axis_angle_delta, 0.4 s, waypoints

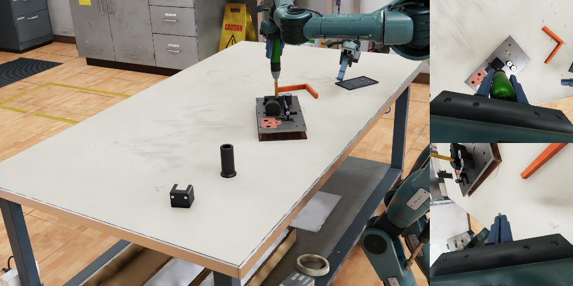R 426 -243 93, 0 71 -70, 30 -67 -68, 2. L 562 27 247, 22 -12 -97, -45 -89 1, 34. Base. Camera -280 1661 776, 51 -75 -42, -84 -53 -7

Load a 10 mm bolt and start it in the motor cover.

right position: -0.7 7.2 0.8; rotation: 0.39 -0.73 0.56 35.5; gripper: 0.1
left position: 0.0 0.0 -0.4; rotation: 0.76 0.62 0.22 0.5; gripper: 0.0
base: 0.0 0.0 0.0
